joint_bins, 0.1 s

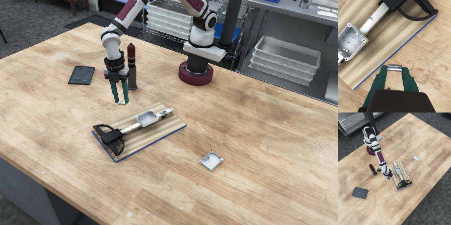R joints 19 45 88 -6 59 -62, 432 -120 834, 0 13 -99, 34 -93 -13, 28. Camera 1030 378 1448, -68 -33 -66, -50 86 8

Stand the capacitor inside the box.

127 121 145 161 112 81 66
